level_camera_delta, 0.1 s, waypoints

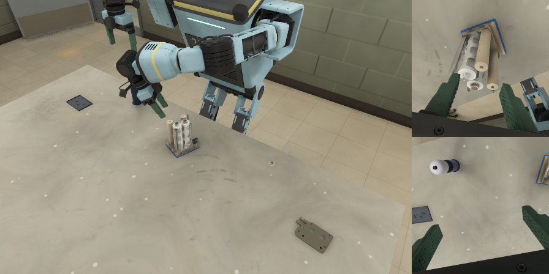R -320 492 1067, 0 100 0, 81 0 -58, 110. L -160 658 872, 44 90 -1, 3 0 100, 55. Base. Camera 853, 0 67 74, 100 0 0

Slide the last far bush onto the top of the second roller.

R500500500 L500500500500500500503 B500500500
